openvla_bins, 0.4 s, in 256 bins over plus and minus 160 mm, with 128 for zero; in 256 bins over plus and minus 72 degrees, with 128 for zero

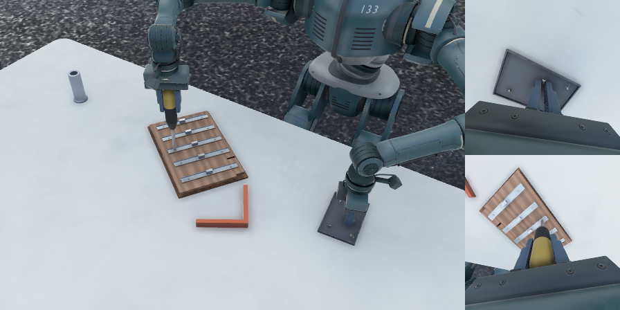R -168 -130 1240, 0 72 69, -100 -4 3, 33. L 298 162 1169, -1 73 68, -22 66 -72, 9. Base. Camera 1692, 1 -73 -68

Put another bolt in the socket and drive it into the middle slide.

128 128 128 128 128 128 1 128 128 128 128 128 128 0 128 128 128
